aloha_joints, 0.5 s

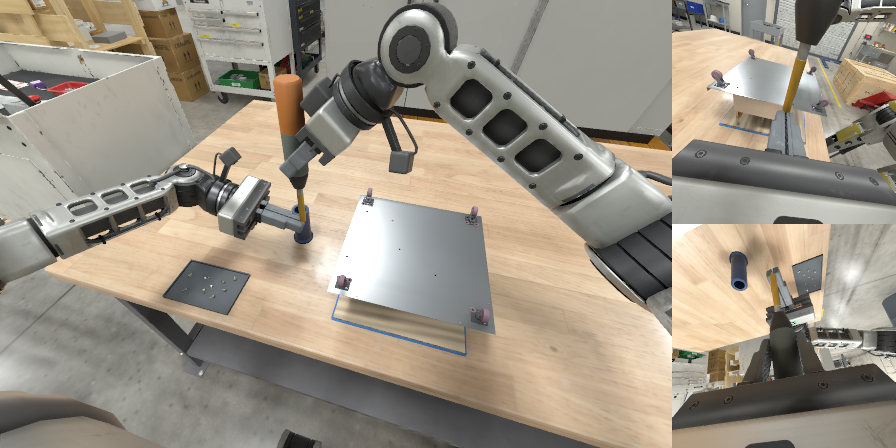R joints 74 3 -60 88 77 -75 -7, 432 168 287, 5 68 -74, -100 10 1, 34. L joints 34 60 -48 90 -36 64 -94, 429 182 153, 4 -97 -24, -100 -4 0, 1. Torso joints 393. Base. Head 16 46. Camera 118 22 507, 67 19 -72, 27 -96 0
[0.598, 1.048, -0.845, 1.566, -0.623, 1.121, -1.636, 0.01, 1.293, 0.044, -1.046, 1.530, 1.346, -1.316, -0.127, 0.31, 0.393, 0.000, 0.000, 0.000, 0.273, 0.801]

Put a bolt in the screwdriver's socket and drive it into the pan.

[0.598, 1.048, -0.845, 1.567, -0.623, 1.124, -1.638, 0.00, 1.311, -0.008, -1.002, 1.342, 1.532, -1.402, -0.527, 0.00, 0.393, 0.000, 0.000, 0.000, 0.275, 0.801]
